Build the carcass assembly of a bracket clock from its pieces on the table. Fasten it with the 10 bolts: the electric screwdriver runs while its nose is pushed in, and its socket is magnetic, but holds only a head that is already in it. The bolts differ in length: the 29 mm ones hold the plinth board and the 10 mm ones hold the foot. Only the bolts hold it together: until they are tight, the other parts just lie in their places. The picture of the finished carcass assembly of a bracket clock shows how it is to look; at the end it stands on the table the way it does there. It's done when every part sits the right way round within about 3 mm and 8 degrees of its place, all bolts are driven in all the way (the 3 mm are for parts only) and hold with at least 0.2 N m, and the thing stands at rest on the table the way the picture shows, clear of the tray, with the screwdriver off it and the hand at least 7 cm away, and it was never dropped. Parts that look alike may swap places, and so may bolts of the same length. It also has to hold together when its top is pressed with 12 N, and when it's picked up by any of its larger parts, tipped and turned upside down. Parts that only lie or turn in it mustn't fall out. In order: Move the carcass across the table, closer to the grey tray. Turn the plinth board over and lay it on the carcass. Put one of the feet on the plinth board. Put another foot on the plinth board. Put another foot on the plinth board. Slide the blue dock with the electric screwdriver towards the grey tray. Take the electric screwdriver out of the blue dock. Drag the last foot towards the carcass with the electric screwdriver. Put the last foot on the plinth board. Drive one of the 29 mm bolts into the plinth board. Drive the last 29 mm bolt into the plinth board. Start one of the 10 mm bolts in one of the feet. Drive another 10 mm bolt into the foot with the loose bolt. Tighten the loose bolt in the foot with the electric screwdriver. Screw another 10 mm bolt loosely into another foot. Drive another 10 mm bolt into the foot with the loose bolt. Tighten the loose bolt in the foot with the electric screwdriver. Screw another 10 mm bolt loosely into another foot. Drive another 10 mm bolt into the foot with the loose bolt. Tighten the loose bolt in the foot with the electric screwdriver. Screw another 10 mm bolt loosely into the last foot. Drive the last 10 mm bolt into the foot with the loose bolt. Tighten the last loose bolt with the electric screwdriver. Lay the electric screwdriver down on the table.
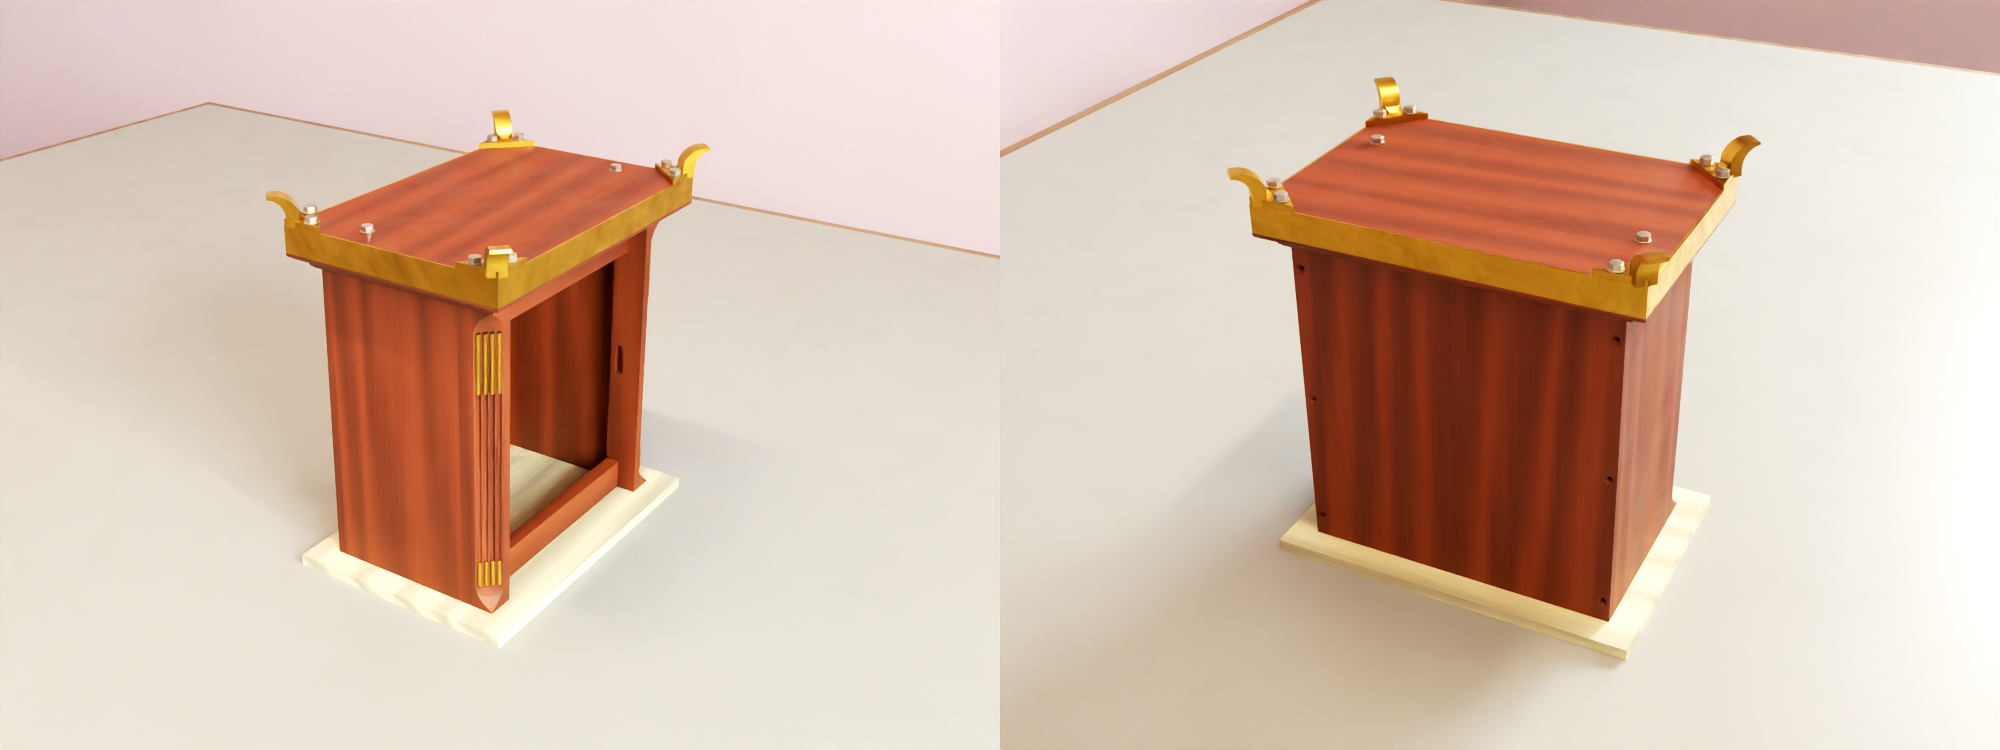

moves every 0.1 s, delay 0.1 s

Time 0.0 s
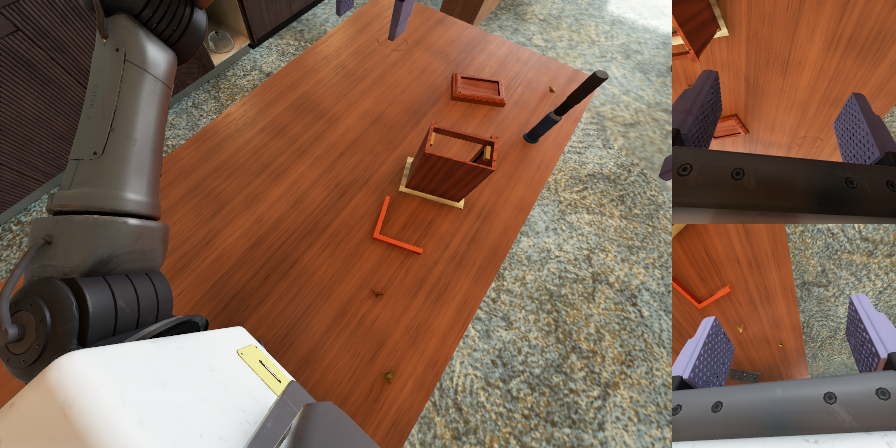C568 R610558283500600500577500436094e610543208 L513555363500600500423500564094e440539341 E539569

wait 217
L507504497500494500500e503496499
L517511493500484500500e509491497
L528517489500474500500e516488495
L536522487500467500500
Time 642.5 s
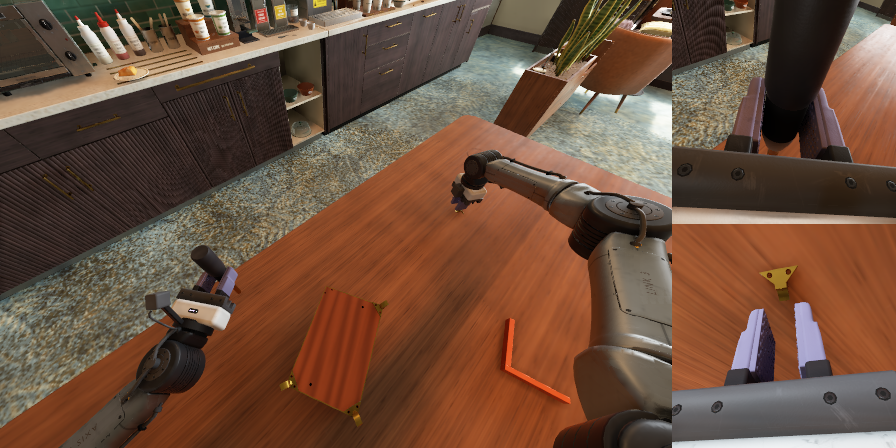C554 R607653382505600501518500402020e621579305 L436612303517501599599500483030e379615193 E473554

L483496491500491500500
L491498495
hold
hold
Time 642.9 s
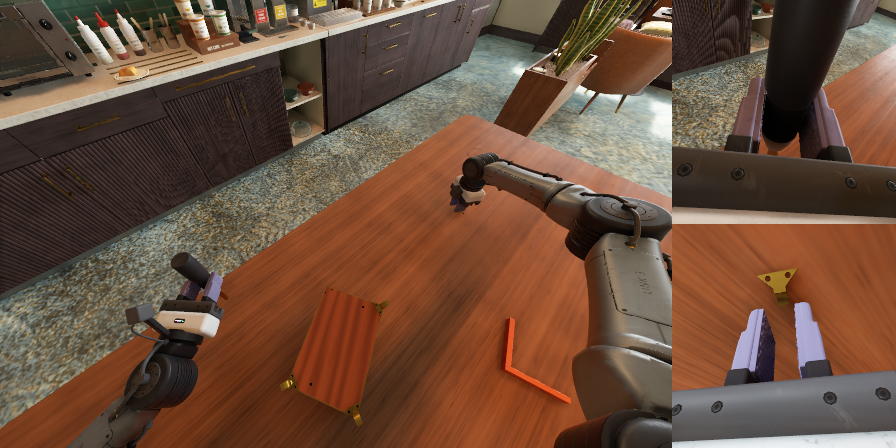C554 R607654382505600501518500402020e620580306 L430611299506501600600501494030e378615188 E473554

hold
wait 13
R499503500
R499509500500502499500
R500512500499504499500
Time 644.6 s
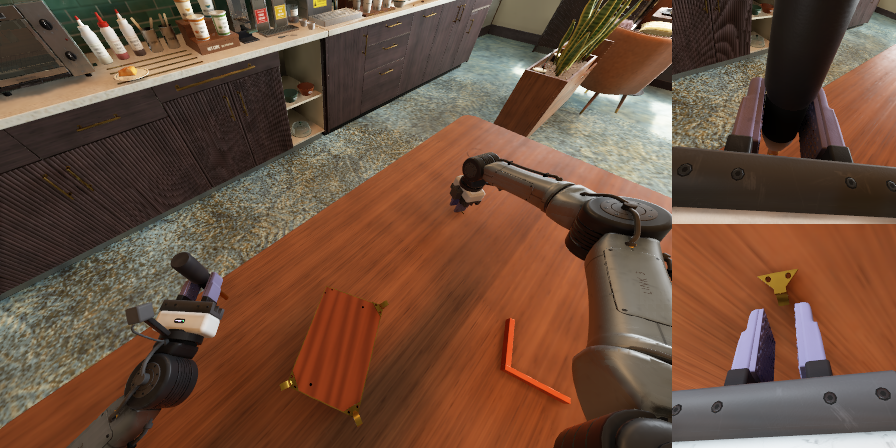C554 R607655382505600501517500402020e620580306 L430611299506501600600501494030e378615188 E473554

R500511500 L499499500
R499508500
R500506500
R500505500
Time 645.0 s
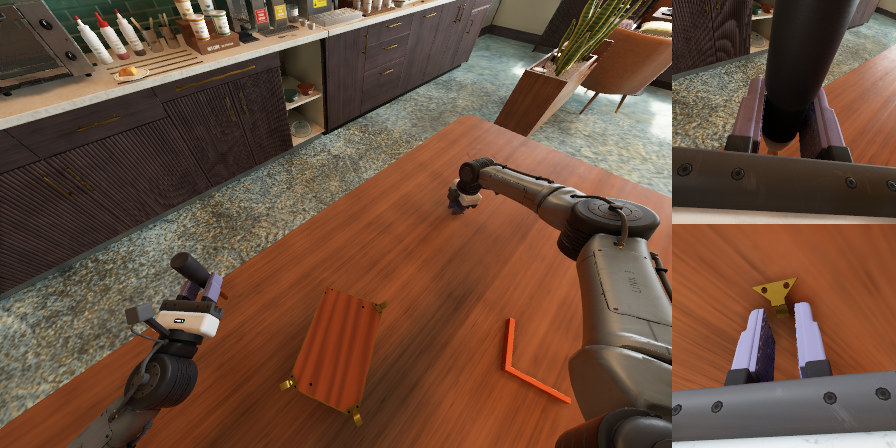C554 R607659382506600500514499401020e618583307 L430611299506501600600501494030e378615188 E473554

R500502500
hold
R500499500501500500496
R500500500
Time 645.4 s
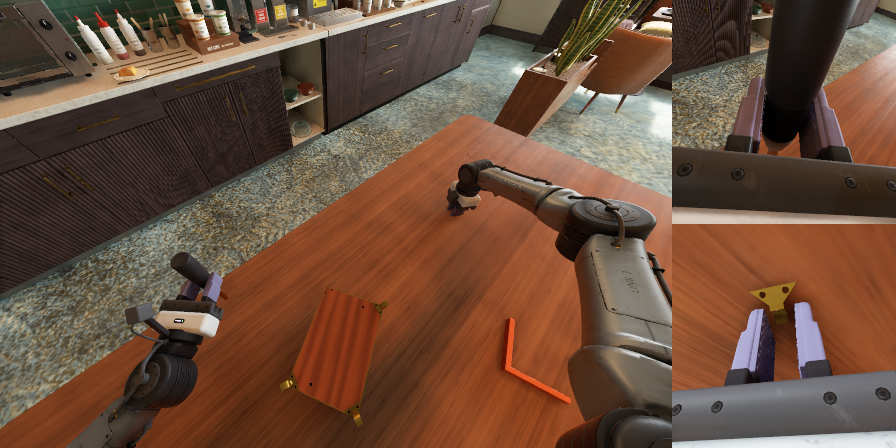C554 R607660382506600500514499401020e618583307 L430611299506501600600501494030e378615188 E473554

hold
hold
R500500501500500500496
hold
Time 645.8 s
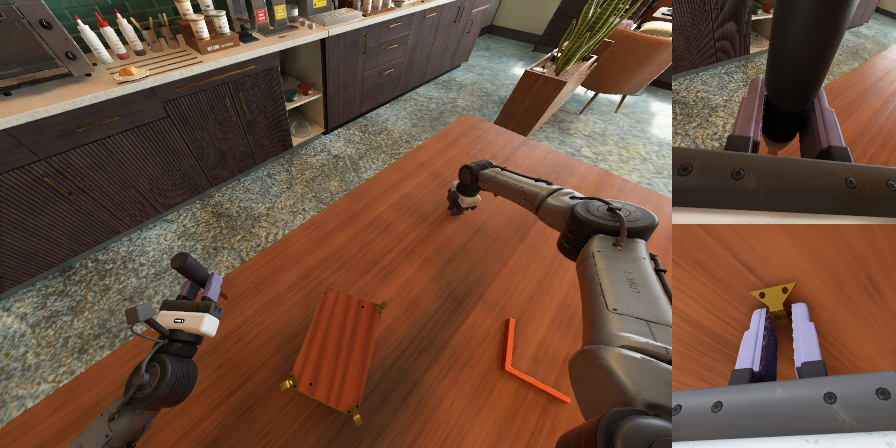C554 R607660382506600501514500401016e618583307 L430611299506501600600501494030e378615188 E473554

R500500500500500500496
hold
R500500500500500500497
hold
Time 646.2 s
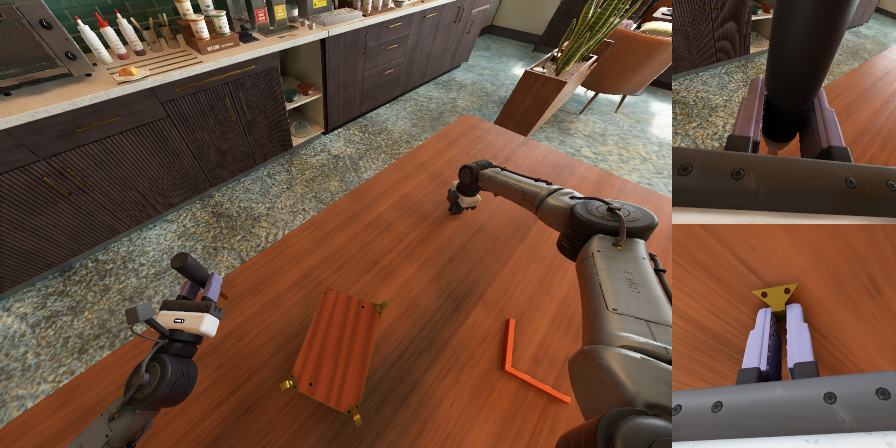C554 R607660382506600501514500401009e618583307 L430611299506501600600501494030e378615188 E473554

hold
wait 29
R500496500e499493501 L500496500
R500490500e499487501 L500489500
R499482501e499481501 L500482501e501485500
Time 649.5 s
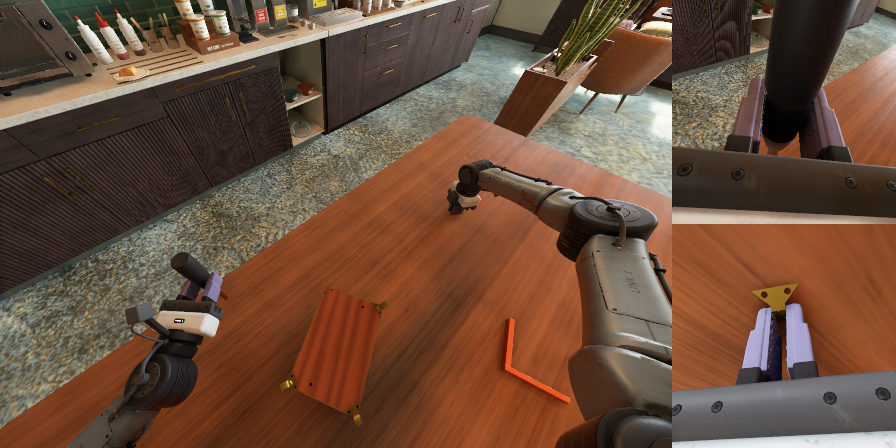C554 R607660382506600501514500401009e618583307 L430611299506501600600501494030e378615188 E473554

R499477500e499477501 L500476501e501479500
R500471500e500471500 L500471500e501473500
R500468500e499468500 L500468500e501468500
R500468500e498468500 L500468500e502466499
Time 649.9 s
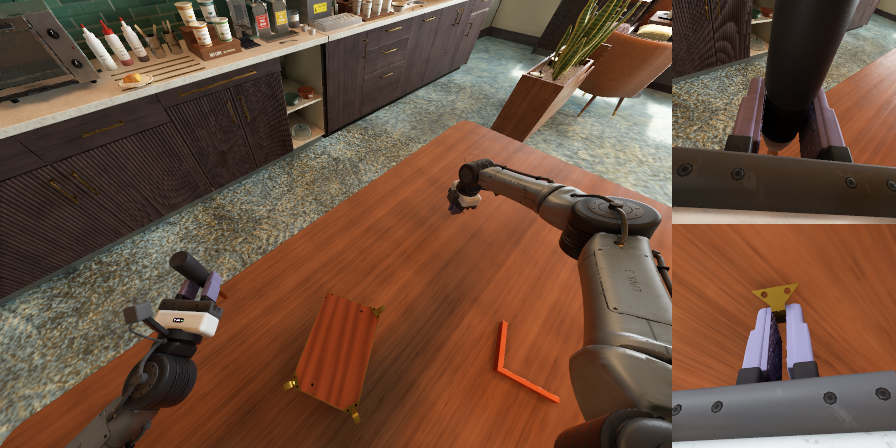C554 R607659382506600501514500401009e618581307 L430610299506501600600501494030e378615188 E473554

R500469501e498469500 L500468501e503466498
R500471500e497472500 L499471501e505468497
R499477500e497477500 L500476501e506472496
R500484500e497484499 L500483500e506479496
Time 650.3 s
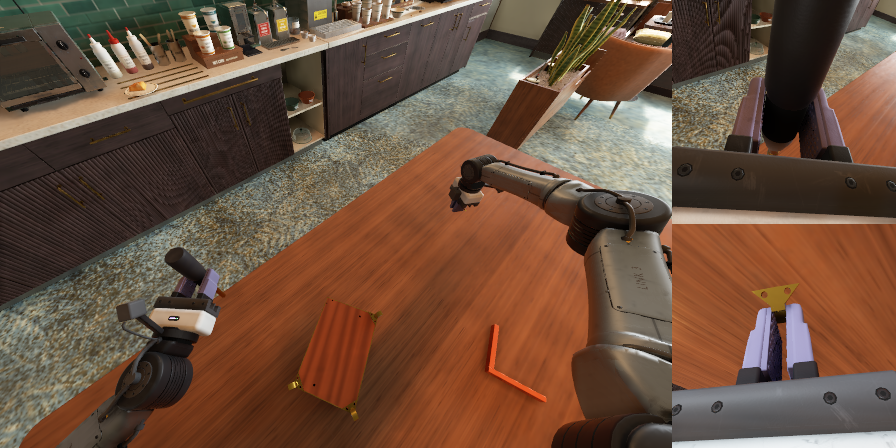C554 R607656382506600501514500401009e619578307 L430607300506501600600500494030e377612189 E473554

R500492500 L500491500e506487496
Re498498499 L500497500
hold
hold
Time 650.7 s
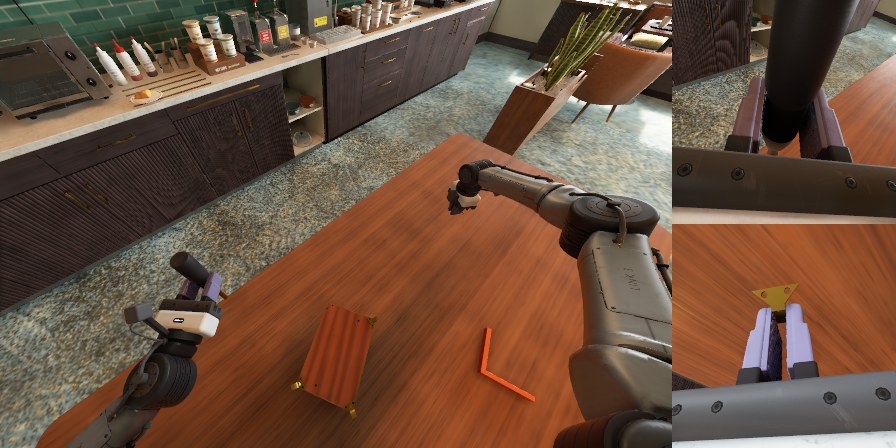C554 R607660382506600501514500401009e617582307 L430611300506501600600501494030e378615188 E473554

R500498500
hold
hold
hold
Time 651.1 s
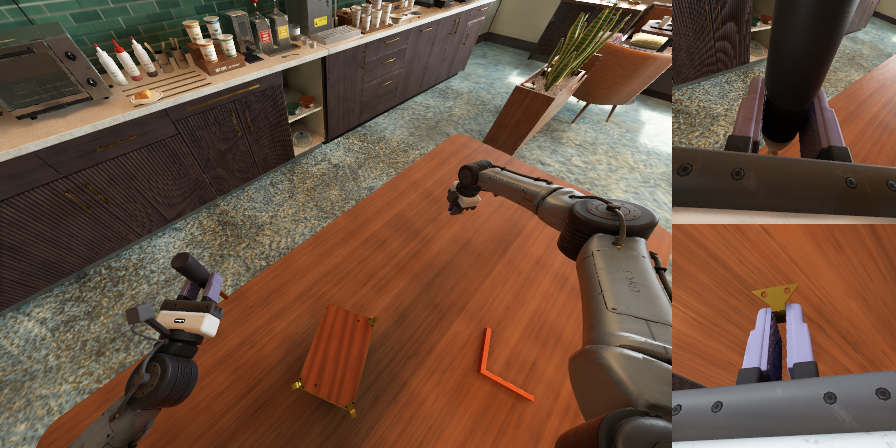C554 R607660382506600501514500401009e618583307 L430612299506501600600501494030e378616188 E473554

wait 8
B500500504
B500500517
B500500535
B500500551
